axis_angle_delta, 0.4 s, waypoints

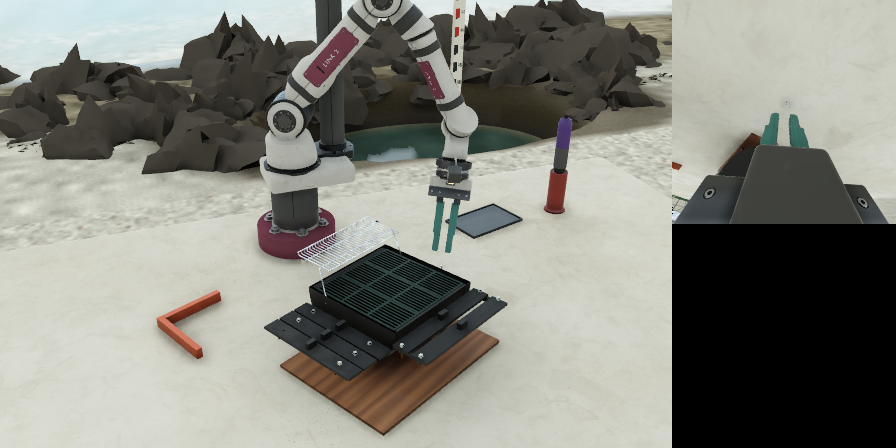R 215 247 55, 25 -22 -94, 51 86 -7, 14. Camera 1349 -300 773, -85 24 -47, 29 96 -3

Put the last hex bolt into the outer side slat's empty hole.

position: 0.3 -0.1 0.0; rotation: 0.56 0.74 0.38 15.8
